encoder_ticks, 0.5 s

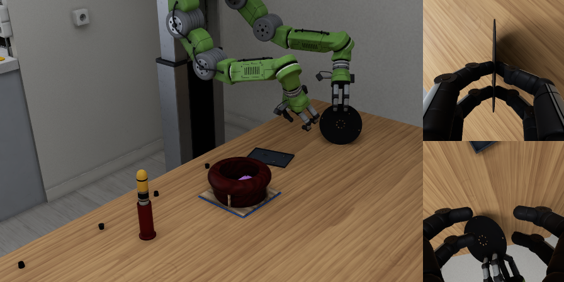R joints -6 -1 27 77 73 -128 -112, 474 -45 113, -6 44 -89, -98 14 13, 45, tips 18 -31 131, 18 31 131, -18 30 131, -18 -30 131. L joints 11 -29 63 57 60 -92 -42, 508 148 105, 33 -47 -82, -47 67 -58, 0, tips 18 6 144, 18 -5 143, -18 -5 143, -18 6 143. Torso joints 782. Base. Camera 1468 -1479 883, -64 64 -43, 72 69 -4
1983,2041,2352,2925,2882,592,769,45,18,-31,131,18,31,131,-18,30,131,-18,-30,131,2176,1721,2765,2693,2733,997,1569,0,18,6,144,18,-5,143,-18,-5,143,-18,6,143,782,0,0,2048

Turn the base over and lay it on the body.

1996,2028,2359,2934,2892,578,768,45,18,-31,131,18,30,131,-18,30,131,-18,-30,131,2011,1780,2844,2621,2546,904,1903,0,18,-7,137,18,16,131,-18,19,127,-18,-15,132,782,0,0,2048
